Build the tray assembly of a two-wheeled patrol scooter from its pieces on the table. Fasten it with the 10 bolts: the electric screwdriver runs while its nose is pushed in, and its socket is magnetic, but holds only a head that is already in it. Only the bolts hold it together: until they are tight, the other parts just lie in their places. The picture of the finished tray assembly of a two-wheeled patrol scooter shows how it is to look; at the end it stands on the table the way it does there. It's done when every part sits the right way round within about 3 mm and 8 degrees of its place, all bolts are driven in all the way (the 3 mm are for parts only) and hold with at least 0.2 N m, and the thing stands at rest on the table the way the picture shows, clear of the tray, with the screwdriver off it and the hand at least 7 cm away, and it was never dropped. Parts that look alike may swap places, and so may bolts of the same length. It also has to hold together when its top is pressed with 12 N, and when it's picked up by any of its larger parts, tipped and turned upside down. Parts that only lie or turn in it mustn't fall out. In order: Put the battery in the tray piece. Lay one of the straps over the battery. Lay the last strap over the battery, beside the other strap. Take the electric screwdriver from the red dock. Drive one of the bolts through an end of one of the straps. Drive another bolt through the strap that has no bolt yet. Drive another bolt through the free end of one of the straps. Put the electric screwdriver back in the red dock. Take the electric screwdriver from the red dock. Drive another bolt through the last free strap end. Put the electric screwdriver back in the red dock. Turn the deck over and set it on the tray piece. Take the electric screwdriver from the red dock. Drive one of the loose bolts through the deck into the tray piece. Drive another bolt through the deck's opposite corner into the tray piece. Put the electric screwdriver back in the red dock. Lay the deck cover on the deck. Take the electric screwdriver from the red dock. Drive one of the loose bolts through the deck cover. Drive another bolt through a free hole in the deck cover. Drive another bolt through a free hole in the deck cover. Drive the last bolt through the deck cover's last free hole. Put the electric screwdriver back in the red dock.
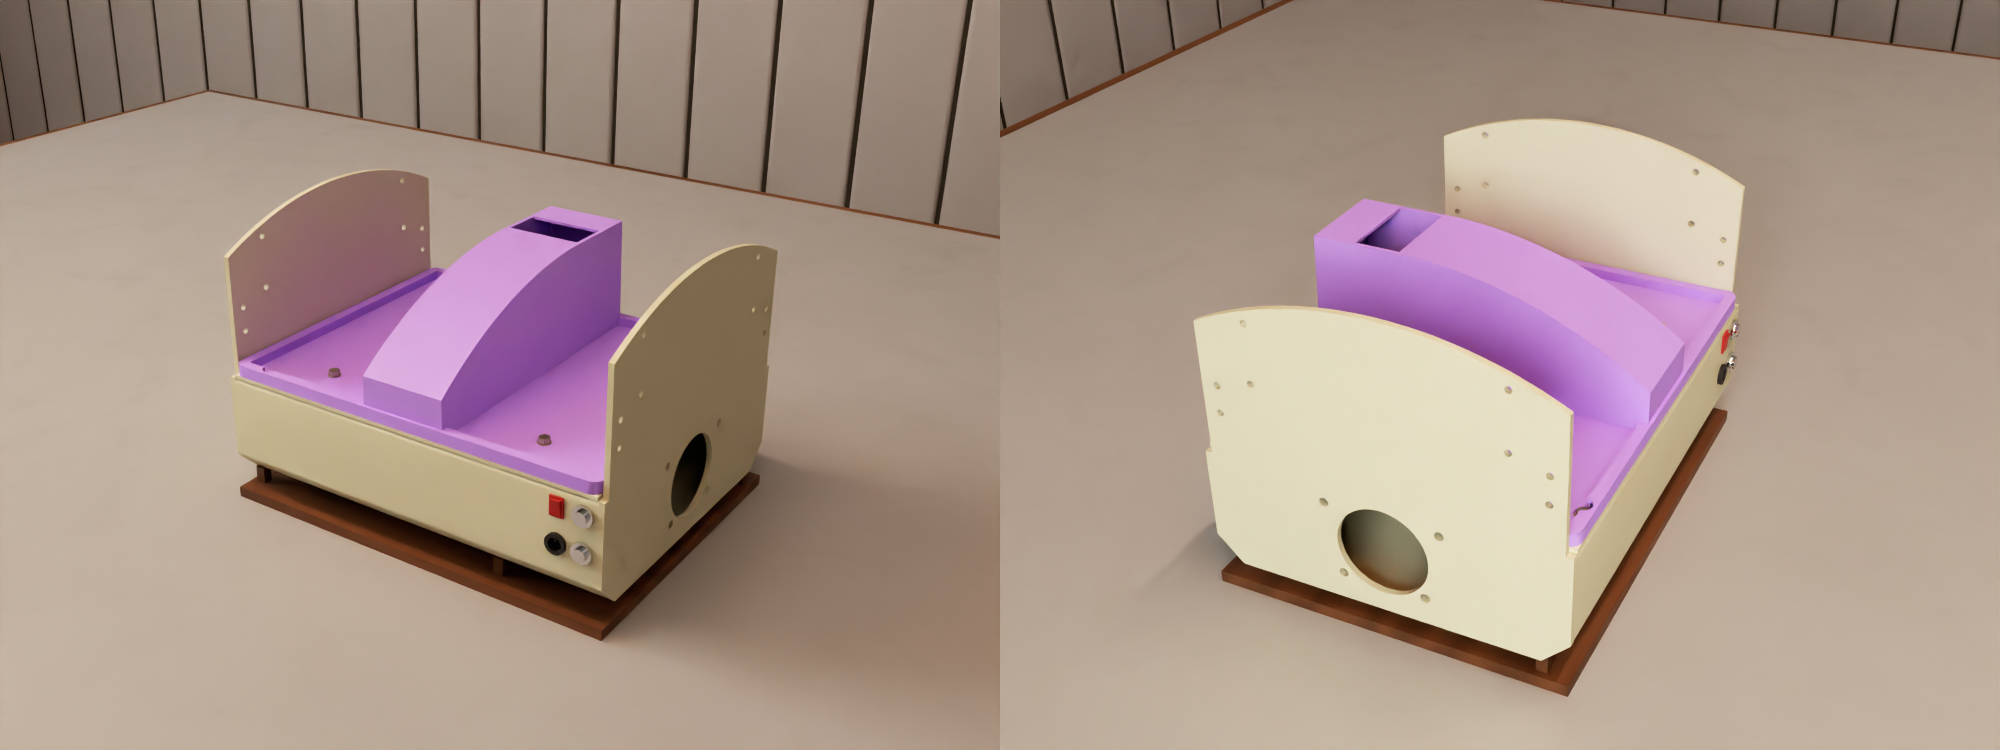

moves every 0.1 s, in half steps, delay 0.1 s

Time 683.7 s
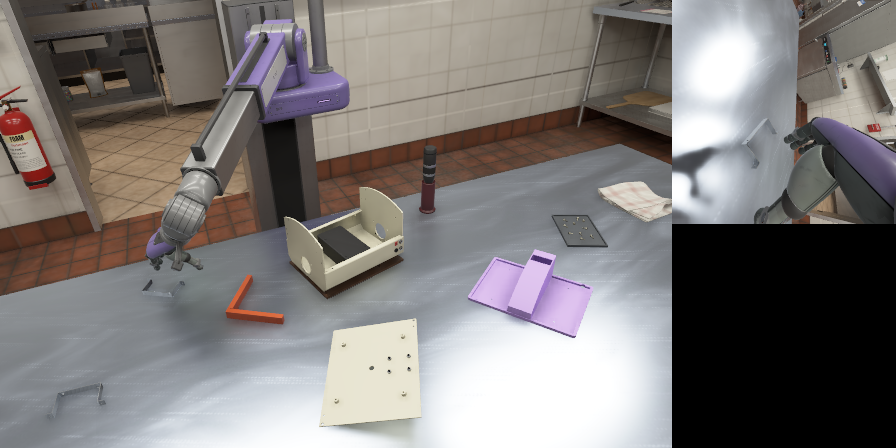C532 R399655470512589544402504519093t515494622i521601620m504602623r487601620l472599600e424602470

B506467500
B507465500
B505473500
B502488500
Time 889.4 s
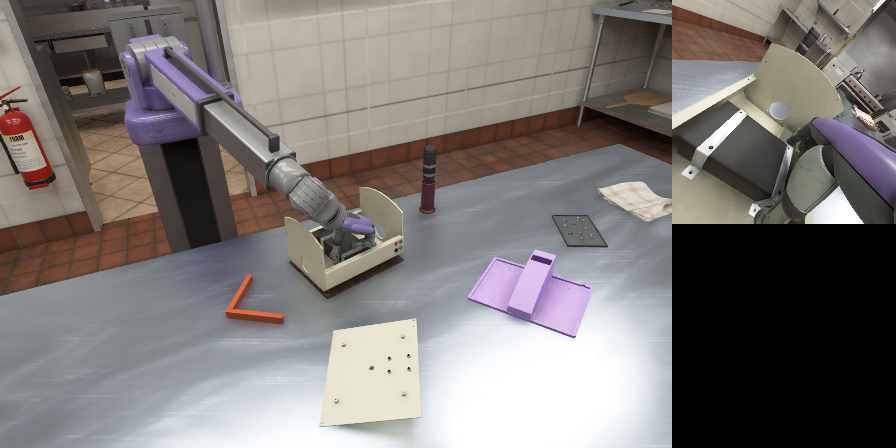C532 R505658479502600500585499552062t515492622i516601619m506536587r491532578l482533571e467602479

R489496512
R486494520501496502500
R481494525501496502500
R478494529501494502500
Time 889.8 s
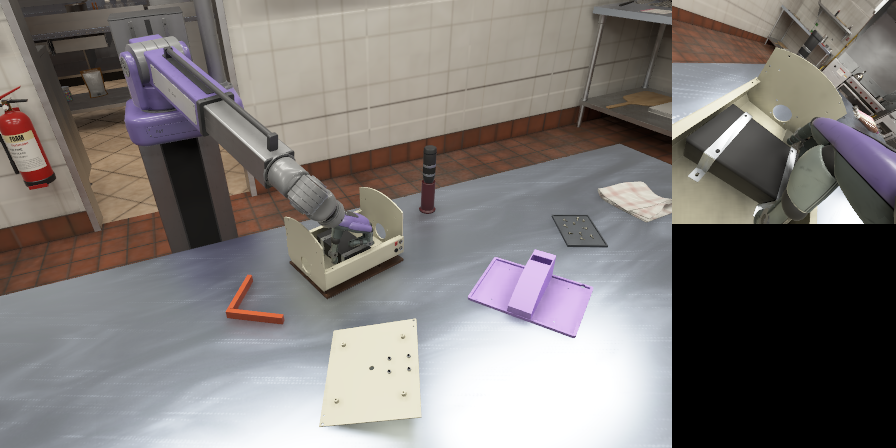C532 R503658481501600500585499553062t515492622i516601619m506536587r491532578l482533571e466602481

R477494527
R483496518501496502500
R489496512
R494498506
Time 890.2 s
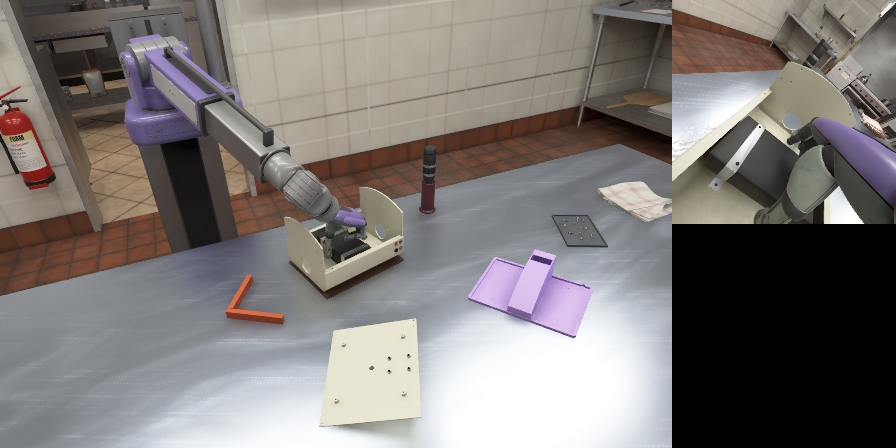C532 R500657486500600500583500556062t515492622i516601619m506536587r491532578l482533571e463601485

hold
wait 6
Rt501501500
Rt501505500i500496501
Rt500508500i499493502
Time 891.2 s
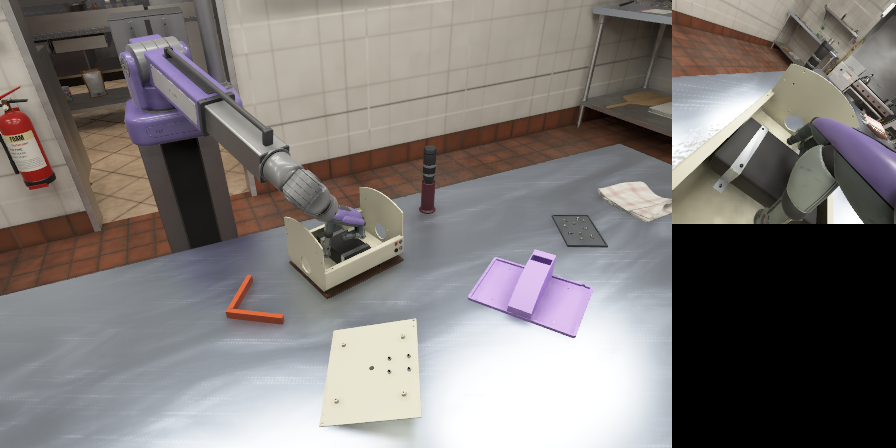C532 R499657486500600500583500556060t515494622i516600620m506536587r491532578l482533571e463601486

Rt500510500i500491502
Rt500505500i500492502
Rt500505500i500498500
Rt500502500i500501500
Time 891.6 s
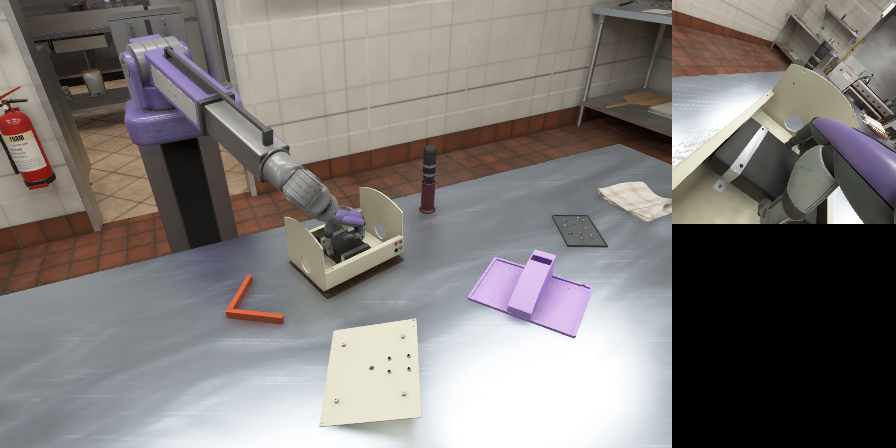C532 R499657486500600500583500556047t515503622i515593621m506536587r491532578l482533571e463601486

Rt500506501i500496501m501499497r500499497l501499497
Rt500507500i500494501m501498496r500499496l501499496
Rt500510500i500491502m500498496r500499496l502499496
Rm500498496r500499496l501499496
Rm500498496r500499496l501499496
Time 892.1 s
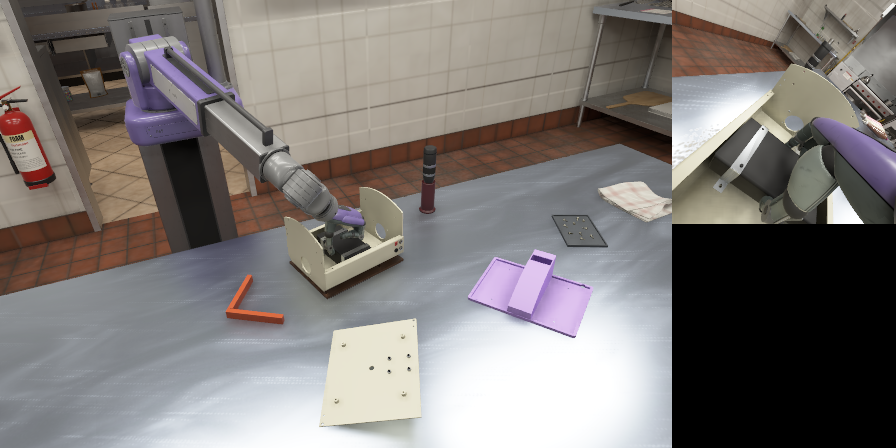C532 R499657486500600500583500556043t515506622i515592622m506534582r491530574l483531566e463601486

Rm500499496r500499496l501499496
Rm500499496r500499496l501500496
Rm500499496r500499496l501500496
Rm500499496r500499496
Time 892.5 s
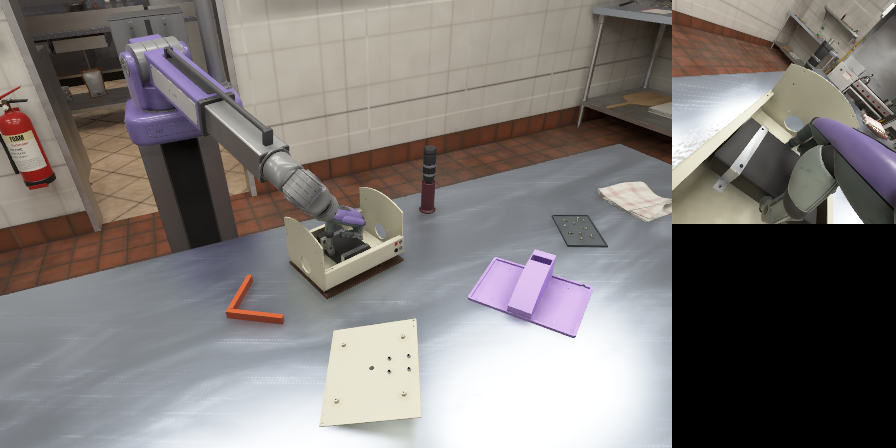C532 R499657486500600500583500556042t515506622i515592622m506533577r492529569l484531560e463601486

Rm500499496r500500496l500500498
Rm500499496r500500496l500500498
Rm500500497r500500496
Rm500500497
Rm500501498
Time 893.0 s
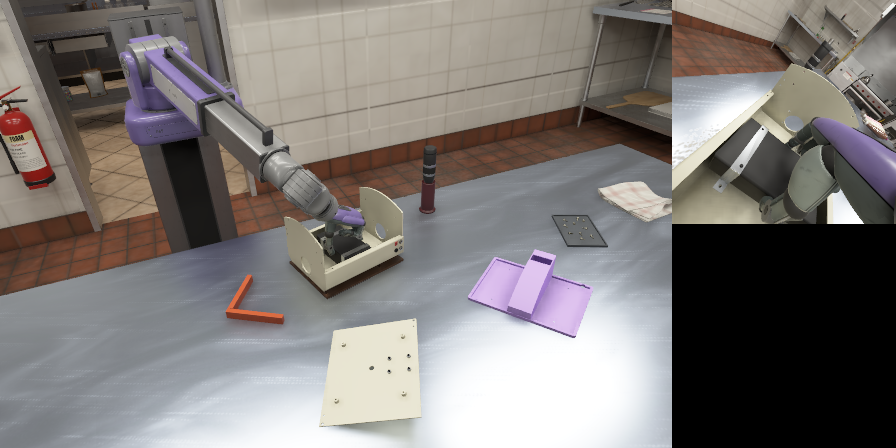C532 R499657486500600500583500556042t515506622i515592622m507532570r492528565l484531557e463601486

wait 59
R497498499
hold
R499498496500502500500
Rt500508499i500492501
Rt500506500
Ri500495501m500500502r500501500l500501502
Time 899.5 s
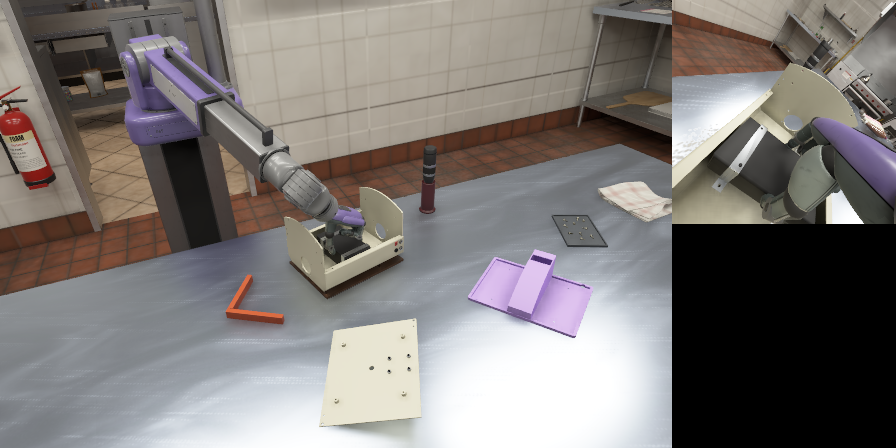C532 R499657486500600501583500556037t515509622i515590622m507532570r492529563l484531557e463601485

Rt500502500i500497501m500500504r500501502l500500503
Rt500502500i500498501m500501506r500501504l500500505
Rt500501500i500499500m500501506r500500505l500500505
Rt499500500m500501506r500500505l499501505
Ri500499500m500501505r500501505l499501505
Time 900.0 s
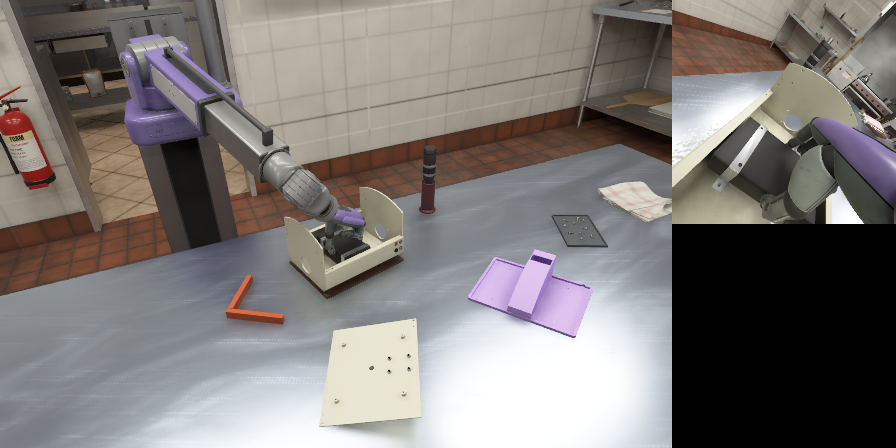C532 R499657486500600500583500556039t515508622i515590622m507533577r492529568l484531562e463601485

Rt500499500i500499500m500501505r500501504
Rm500501504r500501504l500500503
Ri499500500m500501503l500500502
Rm500501502r500500502
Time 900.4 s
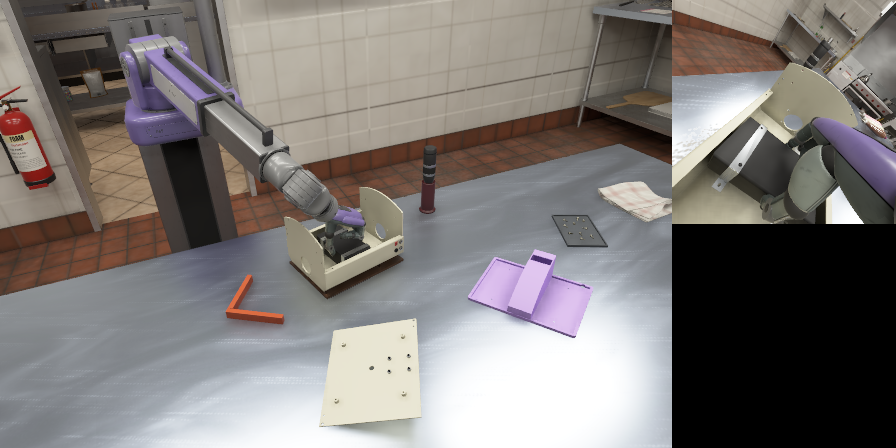C532 R499657486500600501583500556041t515507622i515591622m507535584r492531574l483531568e463601485

Rt500501500i500499500
Rt500503500i501497501m500500499
Rt500505500i501495501m500499498r500500498l500500499
Rt500508499i500492501m500498496r500499496l501500497
Rm500498496r500499496l501499496
Rt500504500i500495501m500499496r500499496l501499496
Rt500503500i500497501m500499496r500499496
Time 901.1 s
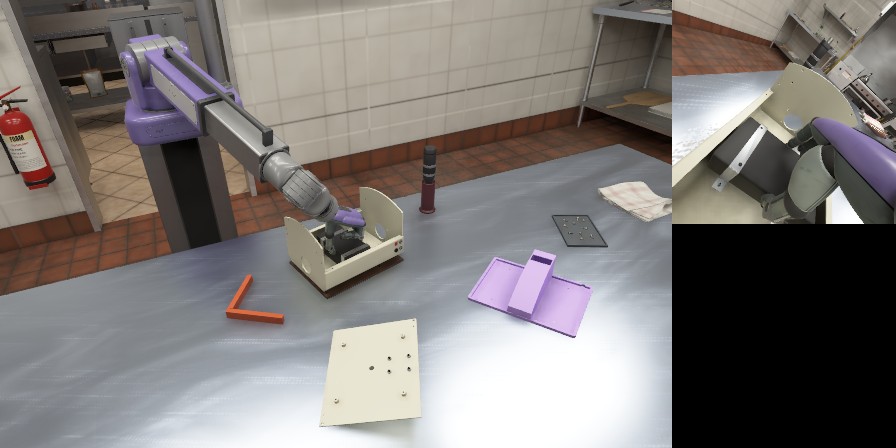C532 R499657486500600501583500555038t515509622i515590622m507533579r492529571l483531564e463601485

Rt500502500m500500498r500500497
Rt500501500i500498500m500501500r500500499l500501500
Ri500499500m500501502r500501502l500501502
Rt500501500m500501503r499501503l500501503
Ri500499500m500501504r499501503l500500504
Rt501500500r500500503
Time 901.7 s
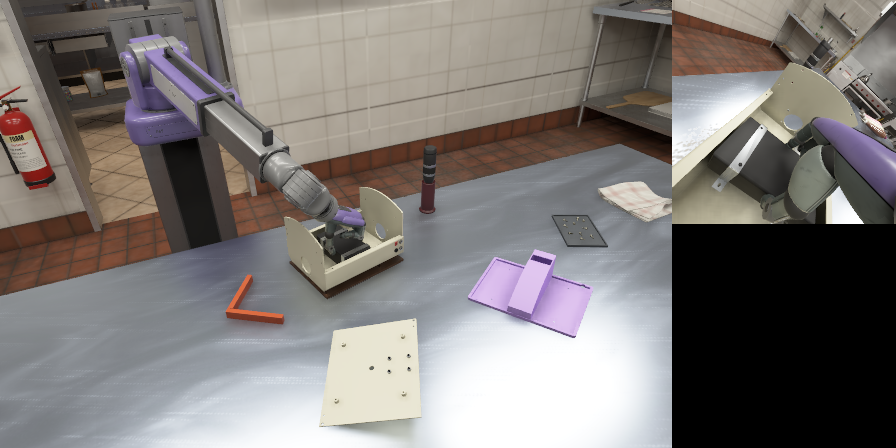C532 R499657486500600501583500555040t515508622i515591622m507534581r491530573l483531566e463601485

Rm500501503l500500503
Ri500499500r500500502l500501502
Rt499500500m500501502
Rt499502500i500498500
Rt500506500i501494501m500500499r500500498l500500499
Rt500507500i500493501m500498496r500499496l501499496
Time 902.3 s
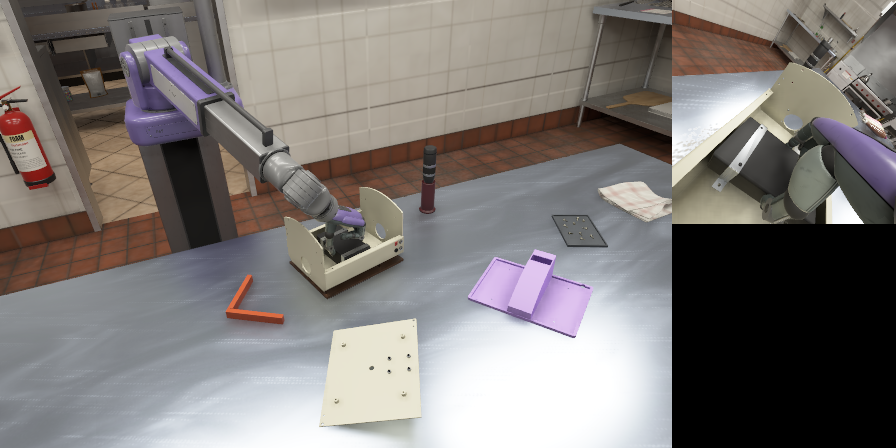C532 R499657486499600500583500556040t515508622i515590622m507535583r491530575l483532568e463601485

Rt500506500i500491501r500499496
Rt500509499i500491501m500499496r500499496l501500497
Rt500511499i500488501m500499496r500500496l500500497
Rt500509499i500491501m500499496
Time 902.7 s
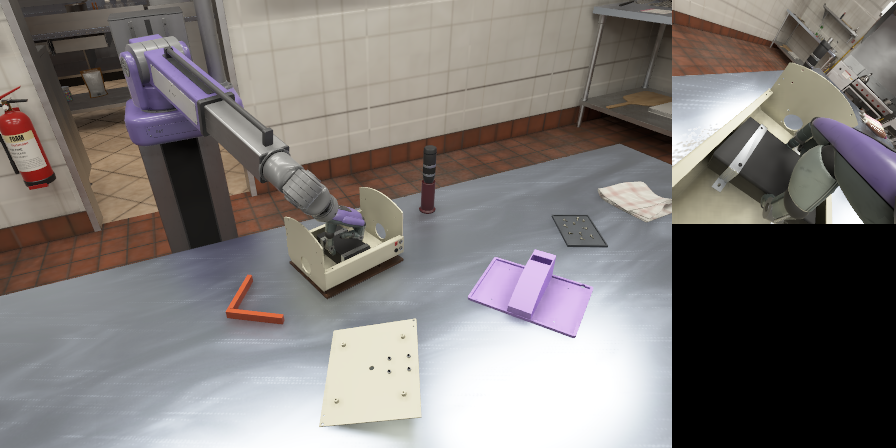C532 R499657486500600500583500556037t515509622i515589622m507533578r492529570l483531563e463601485

Rt500507500i500493501m500500498l500500499
Rt500506500i500494501m500501501r500501500l500500501
Ri500493501r500500501l500500502
Rt500506500i500494501m500500503r500500502l500500503
Rt500505500m500500503r500500502
Ri500495501m500501503r500500503l500501503
Rt500504500i500496501m500501503r500501503l500501503
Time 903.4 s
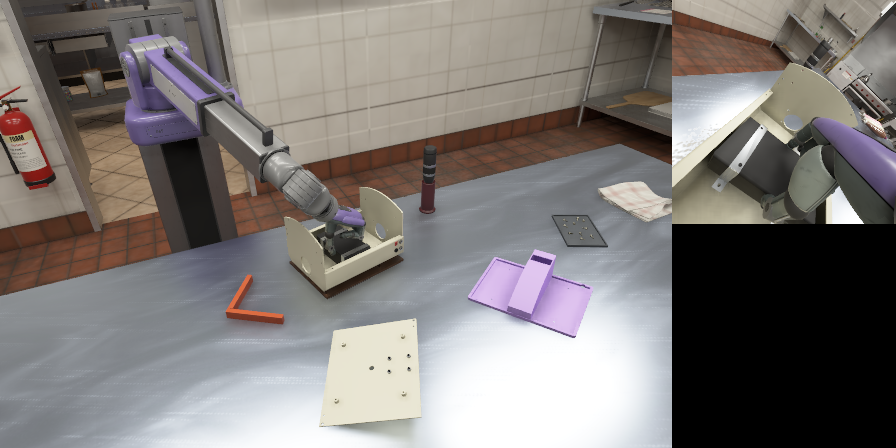C532 R499657486500600501583500556039t515509622i515590622m507534581r492530573l483532566e463601485

Rm500501503
Rm500501503r500501502l500500502
Rt500502500i500499500l500500502
Rt500504500i500496501m500501502r500500502
hold
hold
Rt500503500l500500501
hold
Rm500500501
hold
Ri500497501r500500501
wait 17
Rt500502500i500498501
Rt500501500i500499500
Rt500499500i500501500
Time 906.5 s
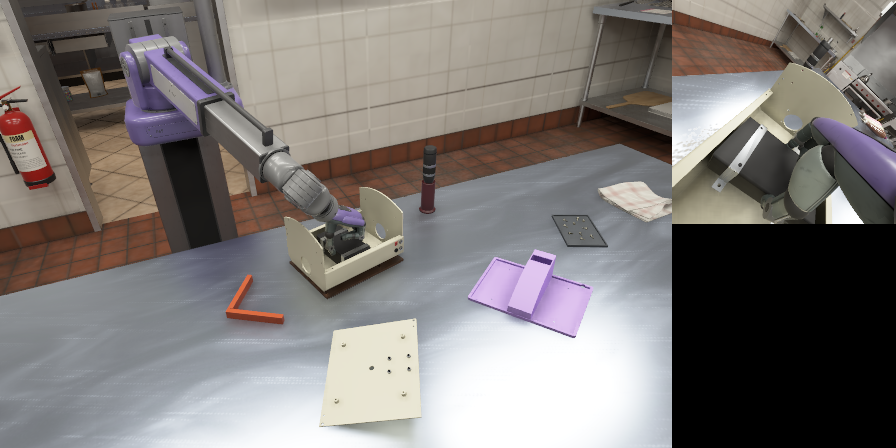C532 R499657486499600500583500555042t515507622i515591622m507536585r492531577l482532569e463601485

hold
Rt500499500i500501500
Rt500498500i500501500
Rt500496500i500504499
Rt500492500i500506498
Rt500488500i501508498m500500501l500501501
Rt500489500i501507498r500501501
Rm500501501
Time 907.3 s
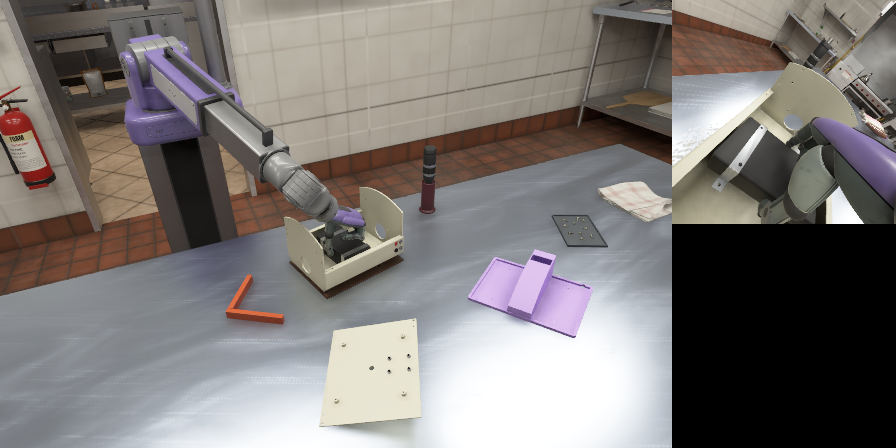C532 R499657486499600500583500555055t515497622i515599620m507536586r492531577l482532570e463601485

hold
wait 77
R498494501
R498488501
R498476501
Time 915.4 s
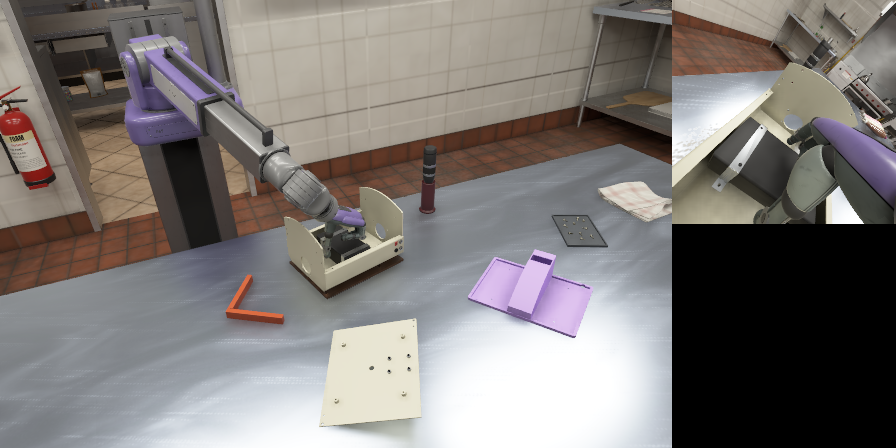C532 R499657486499600500583500555062t515492622i515602619m507537587r492531578l482533570e463600485

R498462501
R496444501498502501500t500498500i500502500
R491428499
R482416498495506504500
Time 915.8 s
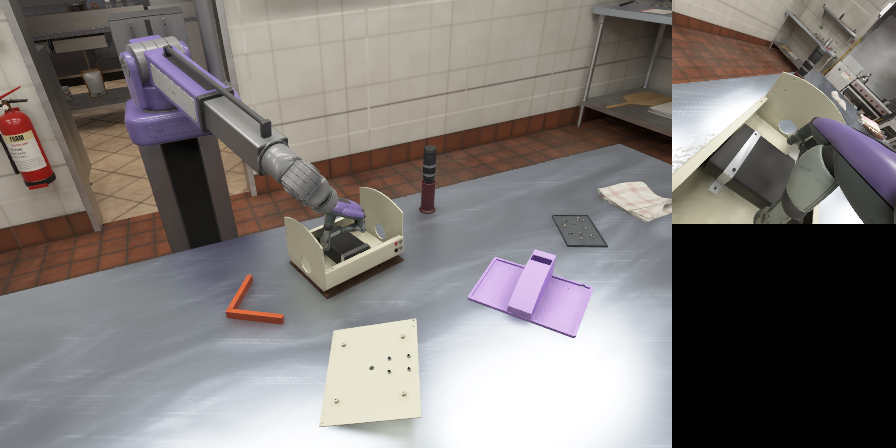C532 R499648486499600500584501555063t515491622i515603619m507537587r492531578l482533570e462591486

R471410495492512507500
R457410491487518511500
R441418488482524517500
R425432485477530520500
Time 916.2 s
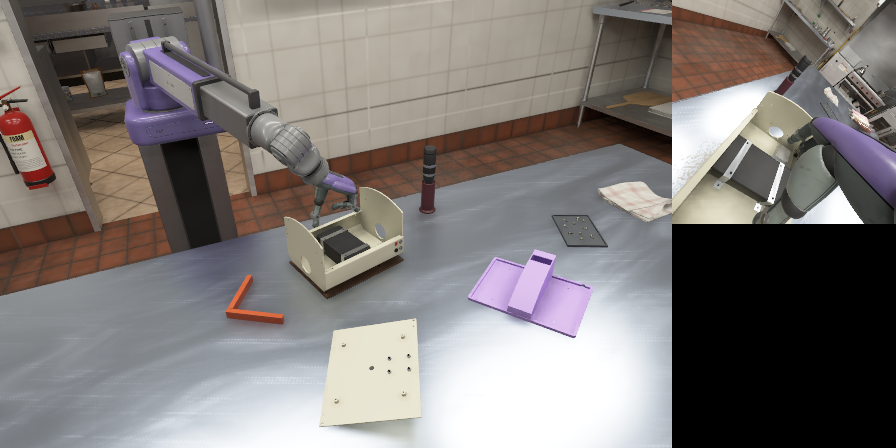C532 R492631484493600493588509547065t515490622i515603618m507537587r492531578l482533570e456574491

R414446483472536524500
R408458478471538527500
R405464475470540529500
R401470475470542529500
